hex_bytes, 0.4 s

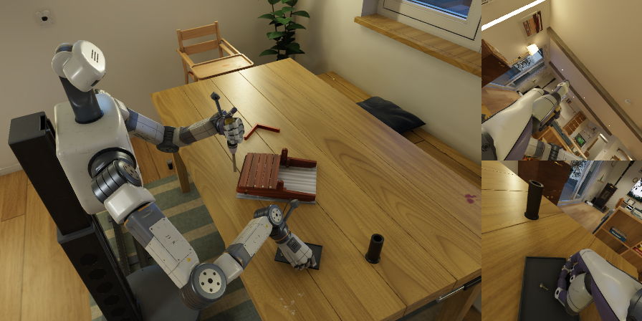R 137 1039 723, 15 98 15, 68 0 -73, 0, tips 18 41 105, 19 54 107, 7 45 63, -10 43 56, -22 42 51. L -105 622 906, -39 -24 -89, -90 31 32, 0, tips 69 -93 80, 22 -49 86, 5 -44 82, -11 -41 78, -29 -46 74. Base. Camera 1037, -4 63 78, 100 7 0

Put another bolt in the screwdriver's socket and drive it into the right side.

8327FF71A800800800FF7800800800800800800800800800800800800800800800800800800800800800FFF800800800800800800800800800800800800800800800800800800
